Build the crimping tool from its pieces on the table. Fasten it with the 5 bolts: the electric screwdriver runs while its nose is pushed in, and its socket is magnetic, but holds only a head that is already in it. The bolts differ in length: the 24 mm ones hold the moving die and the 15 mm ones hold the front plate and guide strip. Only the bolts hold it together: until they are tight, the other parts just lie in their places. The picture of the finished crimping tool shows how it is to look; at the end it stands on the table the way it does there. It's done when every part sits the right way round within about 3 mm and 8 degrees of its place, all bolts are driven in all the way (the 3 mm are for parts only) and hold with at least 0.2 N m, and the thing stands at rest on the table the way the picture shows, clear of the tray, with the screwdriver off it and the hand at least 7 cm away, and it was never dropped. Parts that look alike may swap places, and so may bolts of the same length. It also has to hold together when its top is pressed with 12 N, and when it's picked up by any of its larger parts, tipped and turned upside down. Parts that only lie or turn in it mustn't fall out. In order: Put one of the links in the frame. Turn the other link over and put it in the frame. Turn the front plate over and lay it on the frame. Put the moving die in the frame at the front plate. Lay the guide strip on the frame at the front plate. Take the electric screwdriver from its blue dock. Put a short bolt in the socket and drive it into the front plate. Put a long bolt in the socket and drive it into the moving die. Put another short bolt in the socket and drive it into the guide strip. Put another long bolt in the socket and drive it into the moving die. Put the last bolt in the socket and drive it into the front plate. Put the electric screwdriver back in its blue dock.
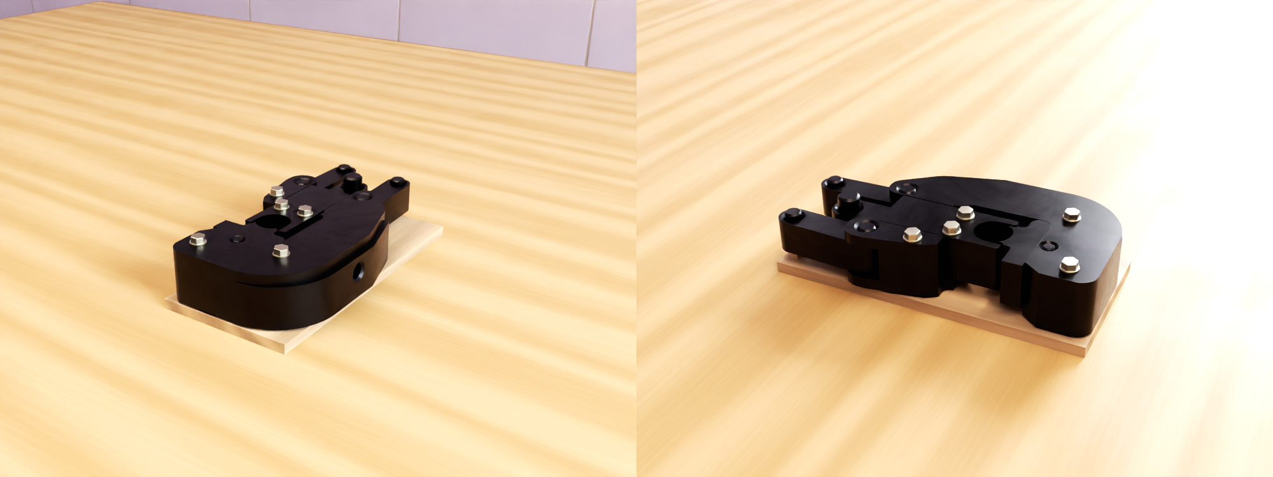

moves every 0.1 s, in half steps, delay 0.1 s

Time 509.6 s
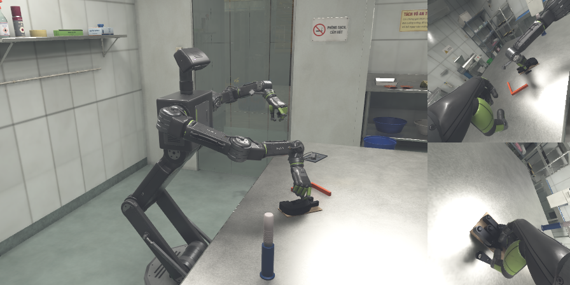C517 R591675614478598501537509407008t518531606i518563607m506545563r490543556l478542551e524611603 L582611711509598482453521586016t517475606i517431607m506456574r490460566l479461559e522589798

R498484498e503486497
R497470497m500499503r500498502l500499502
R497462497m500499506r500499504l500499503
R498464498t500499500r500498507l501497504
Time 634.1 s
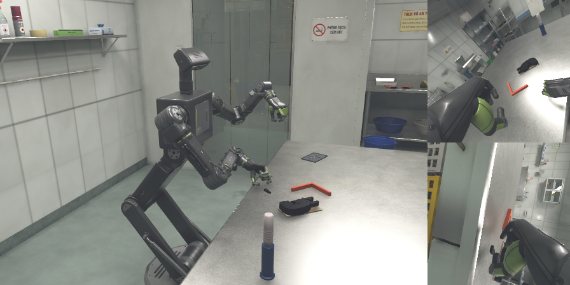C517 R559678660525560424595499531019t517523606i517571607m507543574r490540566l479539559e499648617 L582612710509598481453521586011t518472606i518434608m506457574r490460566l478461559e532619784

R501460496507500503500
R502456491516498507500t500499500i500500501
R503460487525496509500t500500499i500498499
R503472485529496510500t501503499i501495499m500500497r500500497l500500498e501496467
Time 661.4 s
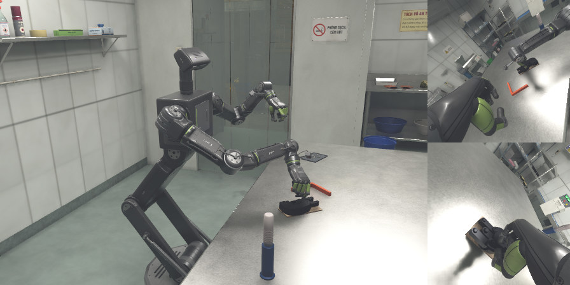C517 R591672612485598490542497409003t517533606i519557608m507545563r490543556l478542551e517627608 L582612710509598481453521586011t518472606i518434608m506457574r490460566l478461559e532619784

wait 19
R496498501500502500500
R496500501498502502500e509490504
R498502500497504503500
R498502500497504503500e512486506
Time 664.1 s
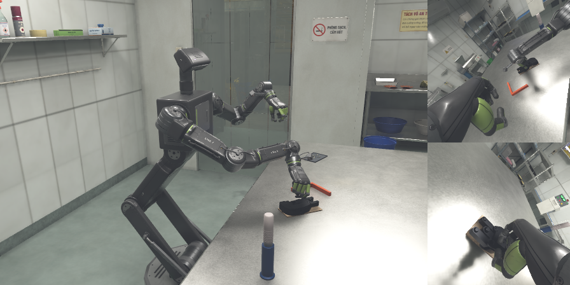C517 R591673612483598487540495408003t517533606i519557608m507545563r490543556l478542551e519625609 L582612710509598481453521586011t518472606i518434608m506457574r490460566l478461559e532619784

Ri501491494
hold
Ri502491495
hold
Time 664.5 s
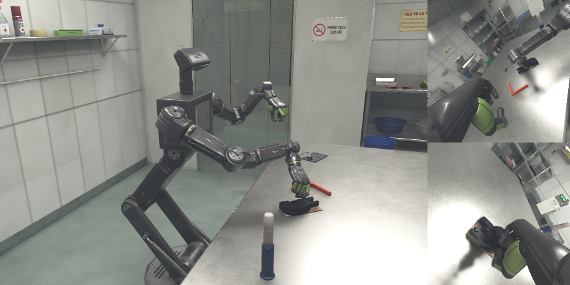C517 R591673612483598487540495408003t517532606i518557608m507545563r490543556l478542551e519625609 L582612710509598481453521586011t518472606i518434608m506457574r490460566l478461559e532619784

hold
Ri501491494
hold
hold
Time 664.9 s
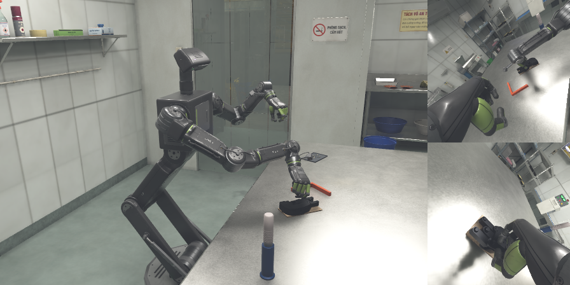C517 R591673612483598487540495408003t517532606i518557608m507545563r490543556l478542551e519625609 L582612710509598481453521586011t518472606i518434608m506457574r490460566l478461559e532619784

Ri502492495
hold
hold
Ri501491494
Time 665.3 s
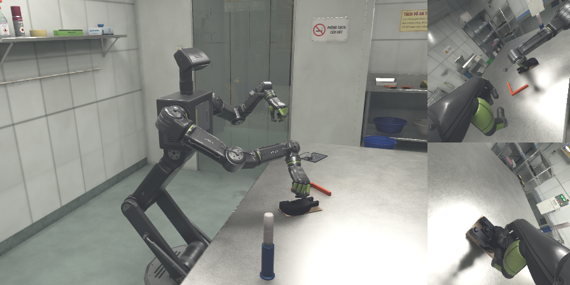C517 R591673612482598487540495408003t517532606i519557608m507545563r490543556l478542551e519625609 L582612710509598481453521586011t518472606i518434608m506457574r490460566l478461559e532619784

hold
Ri502491495
Ri502492495
hold
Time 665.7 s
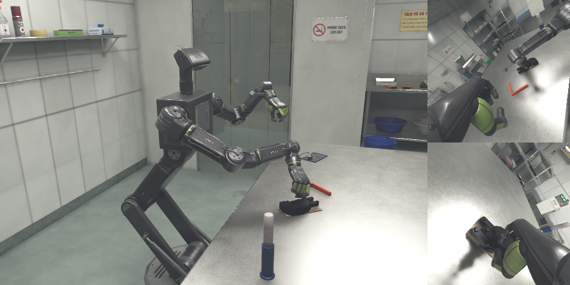C517 R591673612483598487540495408003t517532606i519557608m507545563r490543556l478542551e519625609 L582612710509598481453521586011t518472606i518434608m506457574r490460566l478461559e532619784

hold
hold
Ri501491495
hold
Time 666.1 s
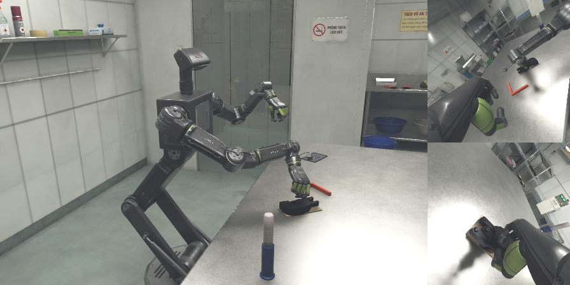C517 R591673612483598487540495408003t517532606i519557608m507545563r490543556l478542551e519625609 L582612710509598481453521586011t518472606i518434608m506457574r490460566l478461559e532619784

hold
hold
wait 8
Rt500504497
hold
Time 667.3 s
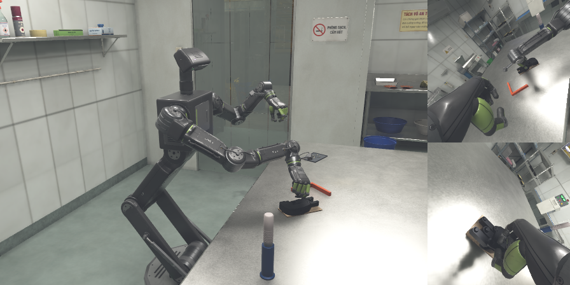C517 R591673612483598487540495408003t517532607i518557608m507545563r490543556l478542551e519625609 L582612710509598481453521586011t518472606i518434608m506457574r490460566l478461559e532619784

hold
hold
hold
hold
hold
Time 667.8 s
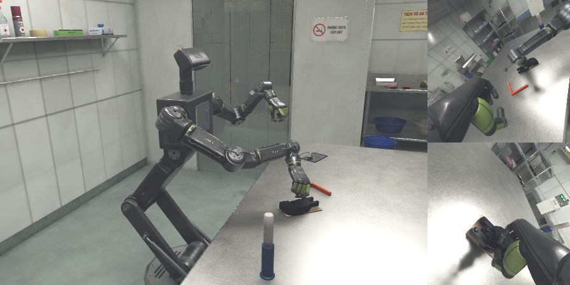C517 R591673612483598487540495408003t517533607i518557608m507545563r490543556l478542551e519625609 L582612710509598481453521586011t518472606i518434608m506457574r490460566l478461559e532619784

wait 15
Ri502492495
hold
hold
Rt500504496
hold
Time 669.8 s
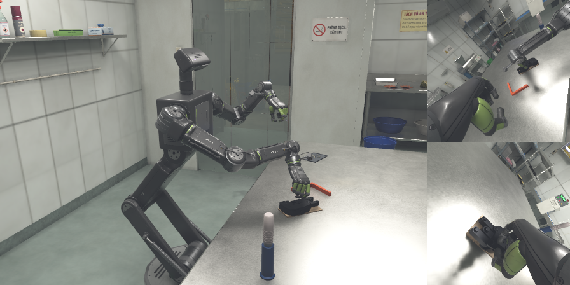C517 R591673612483598487540495408003t517533607i519557608m507545563r490543556l478542551e519625609 L582612710509598481453521586011t518472606i518434608m506457574r490460566l478461559e532619784

hold
hold
hold
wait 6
Ri501492496
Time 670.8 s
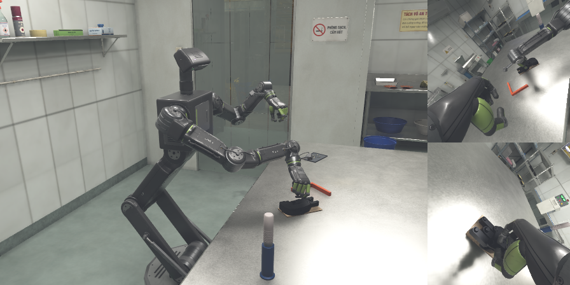C517 R591673612483598487540495408003t517533607i519557608m507545563r490543556l478542551e519625609 L582612710509598481453521586011t518472606i518434608m506457574r490460566l478461559e532619784

hold
Rt501504496
Ri501491495
hold
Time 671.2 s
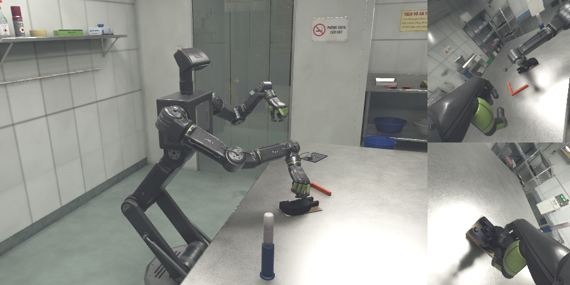C517 R591673612483598487540495408003t518533606i519557609m507545563r490543556l478542551e519625609 L582612710509598481453521586011t518472606i518434608m506457574r490460566l478461559e532619784

Rt500503497
hold
hold
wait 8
Ri501491494
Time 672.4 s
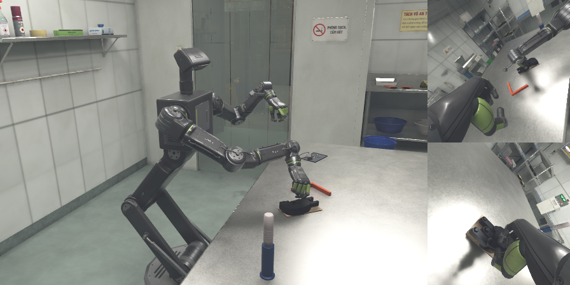C517 R591673612483598487540495408003t518533606i519557609m507545563r490543556l478542551e519625609 L582612710509598481453521586011t518472606i518434608m506457574r490460566l478461559e532619784

hold
hold
hold
hold
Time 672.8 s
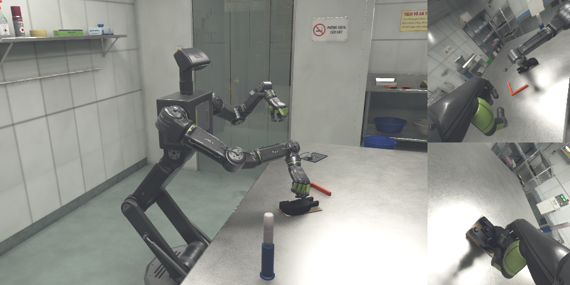C517 R591673612483598487540495408003t518533606i518557608m507545563r490543556l478542551e519625609 L582612710509598481453521586011t518472606i518434608m506457574r490460566l478461559e532619784

hold
Ri502491495
hold
hold
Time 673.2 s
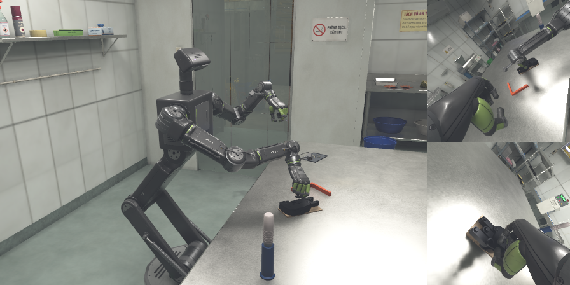C517 R591673612483598487540495408002t518533606i519557608m507545563r490543556l478542551e519625609 L582612710509598481453521586011t518472606i518434608m506457574r490460566l478461559e532619784

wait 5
Rt499503497
hold
hold
R498498498e502494498
R498500498
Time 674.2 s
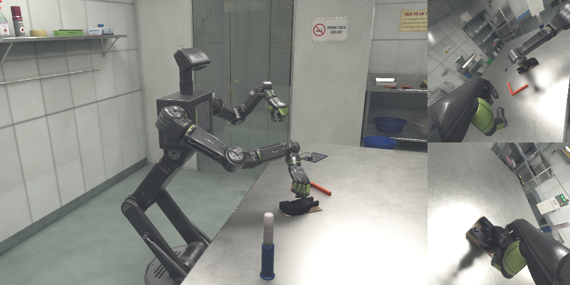C517 R591673612483598487540495408002t518533606i519557608m507545563r490543556l478542551e519625609 L582612710509598481453521586011t518472606i518434608m506457574r490460566l478461559e532619784

R497502497e503492495
R496504499
R498504498e503492497
R498504498
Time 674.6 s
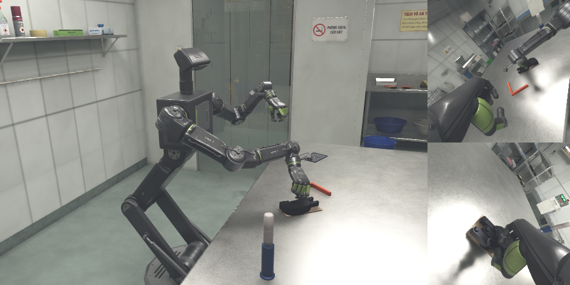C517 R590674612483598487540495408002t518533606i519557608m507545563r490543556l478542551e519624608 L582612710509598481453521586011t518472606i518434608m506457574r490460566l478461559e532619784

R498504498e503492497
hold
R500500500
Ri501492495
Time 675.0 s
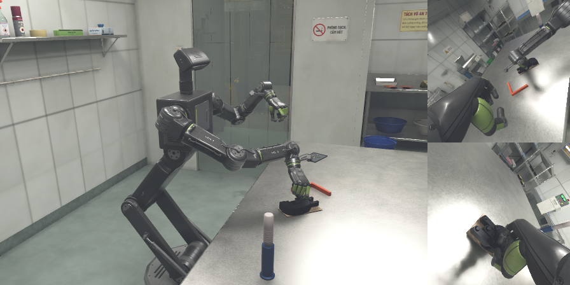C517 R590675612483598487540495408002t518533607i519557608m507545563r490543556l478542551e520622607 L582612710509598481453521586011t518472606i518434608m506457574r490460566l478461559e532619784

hold
hold
hold
hold
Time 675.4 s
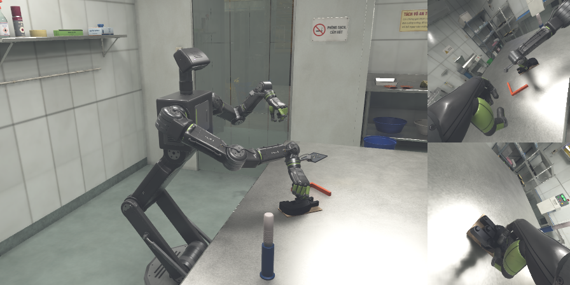C517 R590675612483598487540495408003t517533607i518557608m507545563r490543556l478542551e520622607 L582612710509598481453521586011t518472606i518434608m506457574r490460566l478461559e532619784

hold
hold
hold
hold
hold
hold
hold
hold
hold
hold
hold
hold
hold
hold
hold
Rt499503497
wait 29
Ri502492496
hold
hold
R498500500
hold
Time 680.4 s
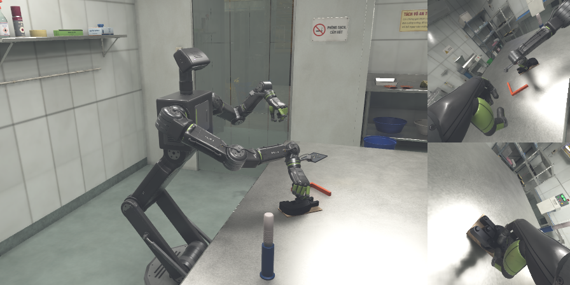C517 R590675612483598487539495408003t517533607i519557608m507545563r490543556l478542551e520622607 L582612710509598481453521586011t518472606i518434608m506457574r490460566l478461559e532619784

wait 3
Rt499502498i500496498
Rt500501500i500499500
Rt500498500i500502500
Rt500495500i500505500
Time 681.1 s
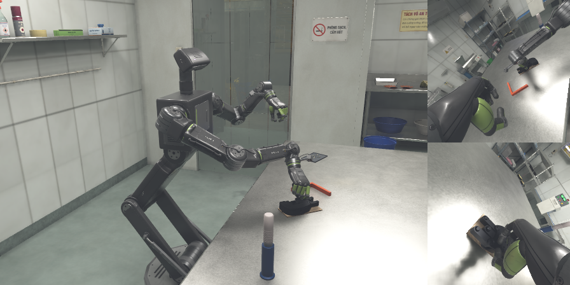C517 R590675612483598487540495408003t517533607i519557608m507545563r490543556l478542551e520622607 L582612710509598481453521586011t518472606i518434608m506457574r490460566l478461559e532619784

Rt500494501
Rt500498500
Ri500503501
Ri500503501
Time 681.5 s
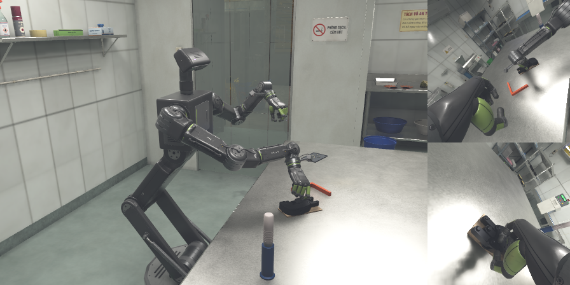C517 R590675612483598487540495408009t517529607i519562608m507545563r490543556l478542551e520622608 L582612710509598481453521586011t518472606i518434608m506457574r490460566l478461559e532619784

Ri500503501
hold
R498492498
R498480498e508480490
R500466498i499502500m500499502r500499502l500499501
R500458498i499501500m500499506r500497503l500498504e511466483
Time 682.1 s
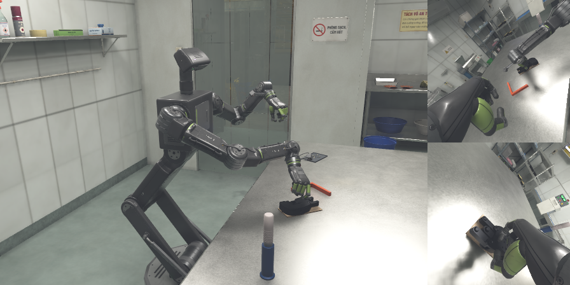C517 R591671612483598487540495408010t517529607i519564608m507544563r490543556l478542551e521620606 L583612710509598481453521586011t518472606i518434608m506457574r490460566l478461559e532619784

R498466500m500499508r500498506l501497504
Ri499499500m500499507r500500504l501499505
Rm499500505r500500503
Rm499500503r500500502l500500502
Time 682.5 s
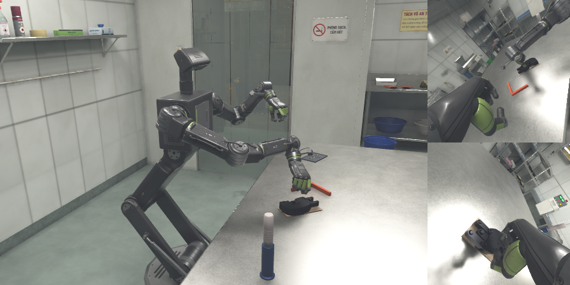C517 R591667612483598487540495408009t517529607i518564608m507543572r490541562l479540556e522616604 L582612710509598481453521586011t518472606i518434608m506457574r490460566l478461559e532619784

Rt500501500m500501502r500500502l500500502
Rr500500502
Rr500500502l500500502
Rm500500501r500500502
hold
Rr500499501
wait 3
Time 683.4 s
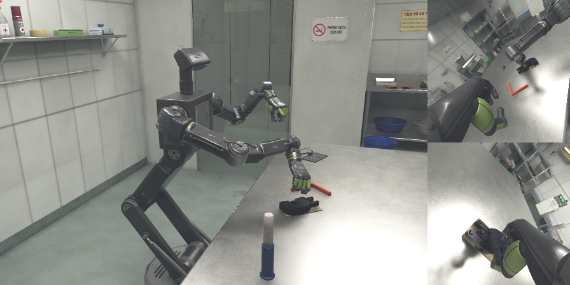C517 R591667612483598487540495408008t517530607i518564608m507543574r490540566l478539559e522616604 L582612710509598481453521586011t518472606i518434608m506457574r490460566l478461559e532619784

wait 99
R498496498
R496484499e505484493
R496470499e508472488
R498464498
R498466498
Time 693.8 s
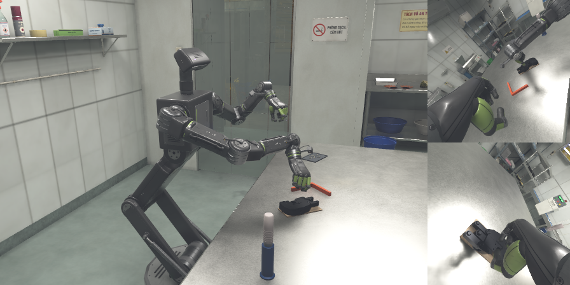C517 R591663612483598487540495408008t517530607i518564608m507543574r490540566l478539559e523612602 L582612710509598481453521586011t518472606i518434608m506457574r490460566l478461559e532619784

R498478498
R498490498
hold
hold
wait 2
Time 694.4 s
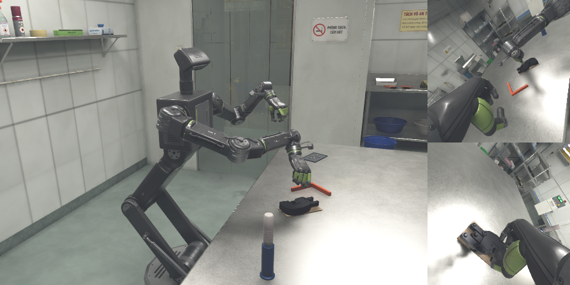C517 R591660612483598487540495408008t517530607i518564608m507543574r490540566l478539559e523611601 L582612710509598481453521586011t518472606i518434608m506457574r490460566l478461559e532619784

Rt502500500i500502501
Rt520510502i499512507m499499510r500500504l500500501
Rt540527497i498543508m497519539r499504526l500499512
Rt545545485i503567494m497568549r496539552l495514536
Rt528554472i509562483m499600522r493591537l485555541
Rt500551468i509537481m500591488r494596507l480579516
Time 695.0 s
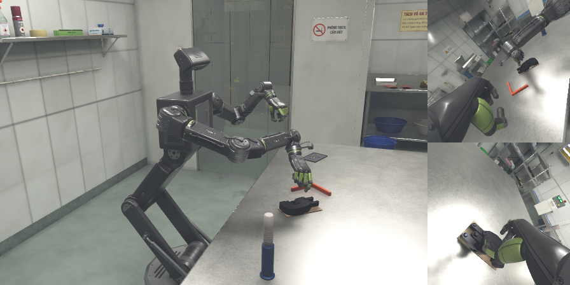C517 R591660612483598487540495408023t563562601i517619614m503581624r488556609l478543585e523611601 L582612710509598481453521586011t518472606i518434608m506457574r490460566l478461559e532619784

Rt489534476i507513490l484566493
Rt490516489i503504495m501515488r499522485l494531485
Rt494505498m501504496r500507494l501509493
Rm500502498r500504496l501506494
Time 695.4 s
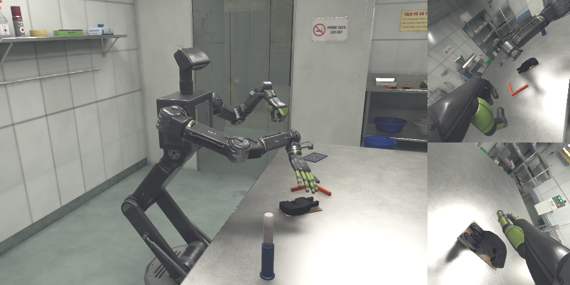C517 R591660612483598487540495408028t558603573i526642599m504651604r483639602l459617591e523611601 L582612710509598481453521586011t518472606i518434608m506457574r490460566l478461559e532619784

Rr500504497
Rr500503497
hold
Rt501500500
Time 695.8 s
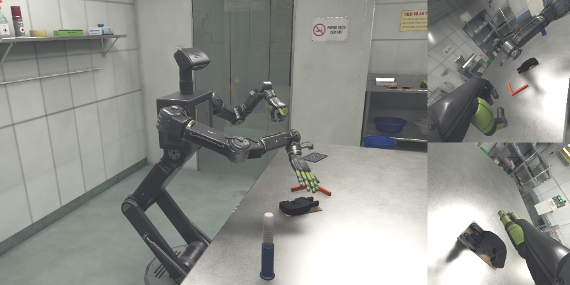C517 R591660612483598487540495408029t556604574i526643597m504653602r483645597l460623585e523611601 L582612710509598481453521586011t518472606i518434608m506457574r490460566l478461559e532619784

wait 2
Rt497501500
Rt496501500
Rt497501500
Rt502499500
Rt502499500
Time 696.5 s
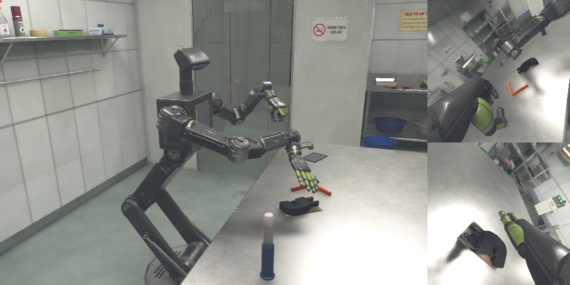C517 R591660612483598487540495408028t553605574i526643597m504653602r483645597l460623585e523611601 L582612710509598481453521586011t518472606i518434608m506457574r490460566l478461559e532619784

hold
hold
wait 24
R498496498502500498500
R498484498508500498500
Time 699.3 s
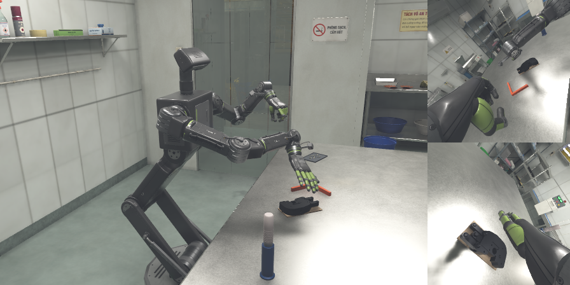C517 R591660612483598487540495408029t555604574i526643597m504653602r483645597l460623585e523611601 L582612710509598481453521586011t518472606i518434608m506457574r490460566l478461559e532619784

R497470497516500497500
R499454494523498495500
R500444492532498495500e492470455
R500436492536498494500e492452446
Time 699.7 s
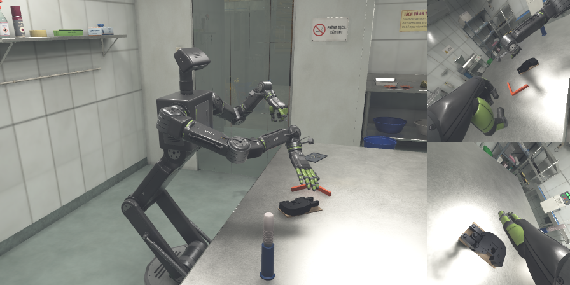C517 R591653612486599501541506409029t555604574i526643597m504653602r483645597l460623585e521608594 L582612710509598481453521586011t518472606i518434608m506457574r490460566l478461559e532619784

R500432492536498494500e490448447
R498430492538496494500e487452450
R498430492538496494500
R498432490538498494500e482476465
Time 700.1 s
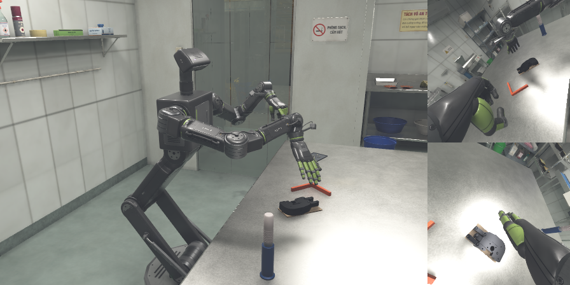C517 R592639612490596527543529414029t555604574i526643597m504653602r483645597l460623585e519599583 L582612710509598481453521586011t518472606i518434608m506457574r490460566l478461559e532619784

R498436490537498492500
R497432484535498490500
R494430481534496488500
R491424477533496484500
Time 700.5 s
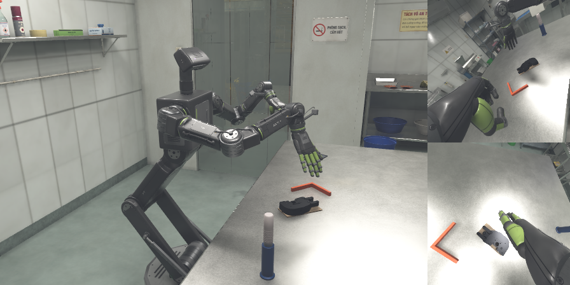C517 R592624611495586551547547426029t555604574i526643597m504653602r483645597l460623585e514596576 L582612710509598481453521586011t518472606i518434608m506457574r490460566l478461559e532619784

R490422472533494480500
R488422464530494477500
R485422458527496475500
R482420457527496474500
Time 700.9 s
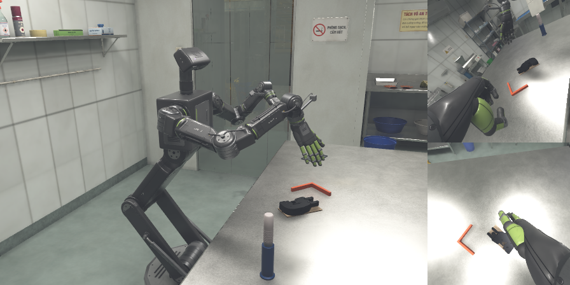C517 R590607605504572570558555440029t555604574i526643597m504653602r483645597l460623585e507596568 L582612710509598481453521586011t518472606i518434608m506457574r490460566l478461559e532619784

R482420455527494474500
R481422453525494474500
R481426451525496474500e469498472
R478428449524498470500
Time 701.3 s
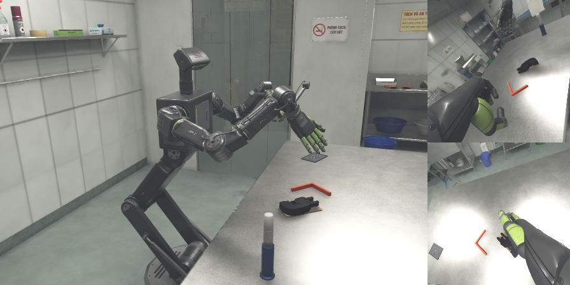C517 R587590596514555582571553453029t555604574i526643597m504653602r483645597l460623585e501596562 L582612710509598481453521586011t518472606i518434608m506457574r490460566l478461559e532619784

R473430444522500469500
R466434440517502467500e467518483
R461442437515502468500
R459448435515504466500
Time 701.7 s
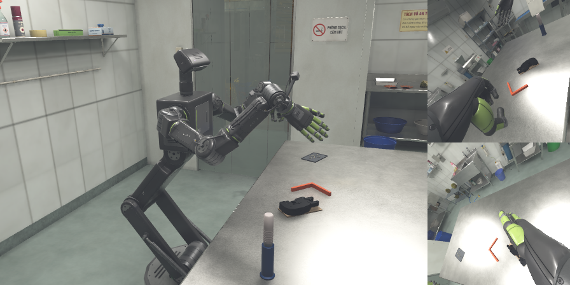C517 R582575584525538589582541459029t555604574i526643597m504653602r483645597l460623585e493599557 L582612710510598481453521586011t518472606i518434608m506457574r490460566l478461559e532619784

R456454432515506466500
R456454430515506466500
R457458428513508466500
R457468426511510467500
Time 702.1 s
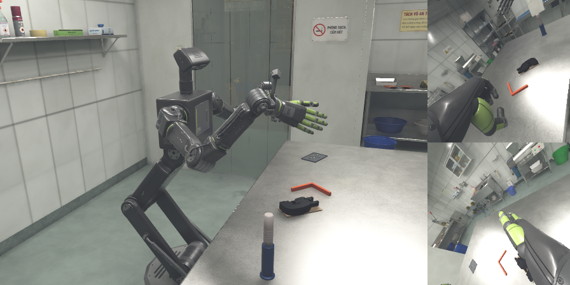C517 R574564569536521591588523459029t555604574i526643597m504653602r483645597l460623585e484605553 L582612710509598481453521586011t518472606i518434608m506457574r490460566l478461559e532619784

R456478422509514467500
R455488420509518467500
R453496418508520470500
R453506418508522472500
